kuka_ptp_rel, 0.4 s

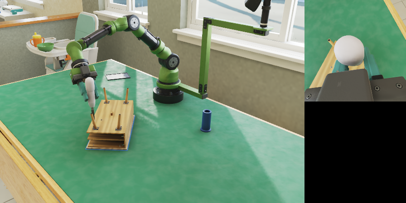R joints 12 41 18 67 12 80 -114, 553 136 215, 12 70 -71, 98 -17 0, 33. Camera 1105 1139 717, -59 -68 -42, -76 66 0

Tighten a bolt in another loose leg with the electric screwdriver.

PTP_REL {A1 -0.10, A2 0.57, A3 0.09, A4 0.33, A5 0.37, A6 -0.98, A7 -0.11}
GRIP(0.0)
